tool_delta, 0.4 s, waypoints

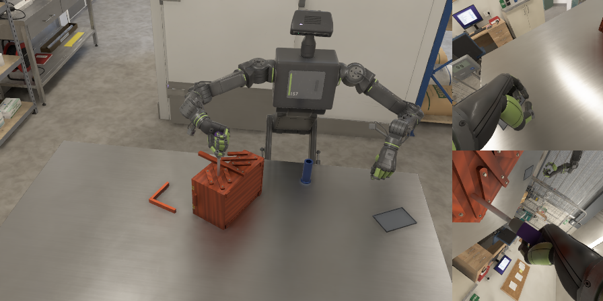R -9 979 1287, 8 25 -97, 98 18 13, 0, tips 35 62 103, 20 35 71, 6 35 70, -9 31 65, -21 38 54. L 611 1188 1419, -28 96 7, 24 0 97, 0, tips 18 -36 106, 19 -58 108, 7 -44 74, -10 -41 66, -21 -39 60. Base. Camera 2090, 1 60 80, 100 -1 0

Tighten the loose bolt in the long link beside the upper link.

R507501502499500500501t499501499i502511485m499509488r500511487l500500500 L500499499500500500501t500500500i500500500m500501500r500500500l499500499 B499500500
